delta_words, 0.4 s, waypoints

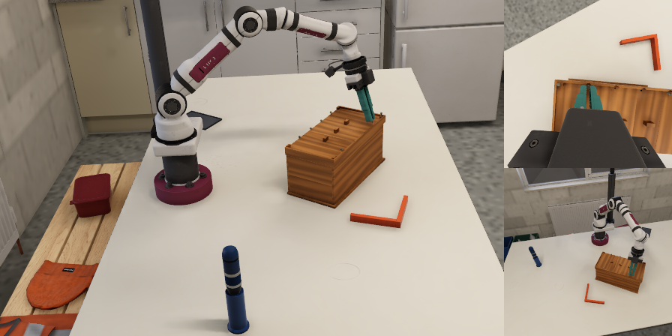R 280 799 1672, 26 95 -18, -58 0 -81, 6. Camera 975, -4 49 87, 100 8 0

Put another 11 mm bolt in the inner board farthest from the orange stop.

R down 3 near 1 tipaway 0 close 6
